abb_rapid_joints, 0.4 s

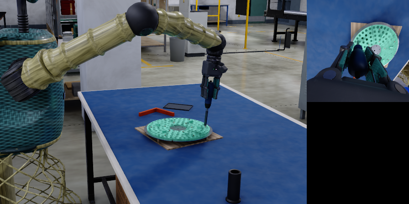R joints 121 18 51 78 -52 -78 -55, 844 -69 186, -10 -4 -99, -98 -15 11, 34. Torso joints 512. Base. Camera 370 -1765 646, 12 95 -27, 99 -13 0
MoveAbsJ [121.3,18.4,51.0,78.5,-51.5,-78.4,-55.4], vmax, fine, tool0;
g_MoveTo 33.9;
Set_torso [512.2];
Set_base [0.0,0.0,0.0];

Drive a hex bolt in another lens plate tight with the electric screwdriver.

MoveAbsJ [121.1,18.1,50.9,78.2,-51.6,-78.3,-55.5], vmax, fine, tool0;
g_MoveTo 24.0;
